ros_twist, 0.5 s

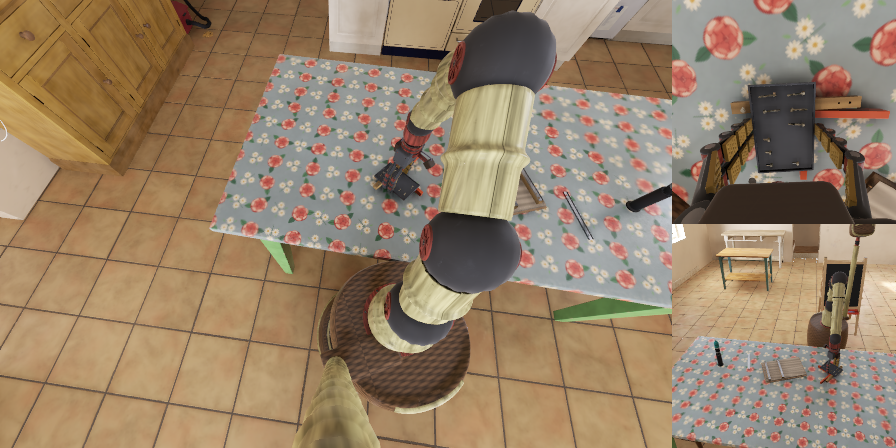R 483 -221 798, -1 4 -100, 44 -90 -4, 96. Base. Camera 33 170 1623, 38 -13 -91, -31 -95 0

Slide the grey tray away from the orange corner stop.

twist: {linear: {x: 0.000, y: 0.000, z: 0.008}, angular: {x: -0.01, y: 0.00, z: 0.00}}
gripper: {position: 0.086}
cmd_vel: {linear: {x: 0.000, y: 0.000}, angular: {z: 0.000}}
